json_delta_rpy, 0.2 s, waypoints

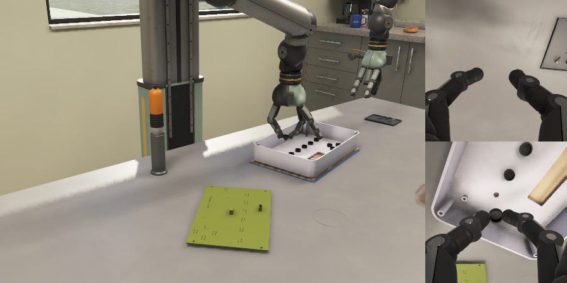R 376 71 94, 0 0 -100, 68 73 -1, 13, tips 0 -16 145, 23 91 138, 0 14 147, -23 91 138. L 354 521 142, 0 0 -100, -18 98 0, 29, tips 0 24 145, 23 -103 129, 0 -22 146, -23 -102 129. Base. Camera 1170 -832 514, -73 58 -35, 62 78 1

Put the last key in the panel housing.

{"right": {"position": {"x": 0.4, "y": 0.1, "z": -5.8}, "grip": 0.00, "thumb": {"thumb_x": 0.0, "thumb_y": 3.5, "thumb_z": -1.0}, "index": {"index_x": 0.0, "index_y": -0.1, "index_z": 0.1}, "middle": {"middle_x": 0.0, "middle_y": -5.2, "middle_z": -1.6}, "ring": {"ring_x": 0.0, "ring_y": -0.1, "ring_z": 0.1}}, "left": {"position": {"x": 0.0, "y": -0.1, "z": 0.1}, "rotation": {"roll": 0.1, "pitch": 0.0, "yaw": 0.0}, "thumb": {"thumb_x": 0.0, "thumb_y": 0.1, "thumb_z": 0.0}, "index": {"index_x": 0.0, "index_y": 0.6, "index_z": -0.3}, "middle": {"middle_x": 0.0, "middle_y": 0.4, "middle_z": 0.3}, "ring": {"ring_x": 0.0, "ring_y": 0.1, "ring_z": 0.1}}, "base": {"forward": 0.0, "left": -0.1, "turn_left": 0.0}}
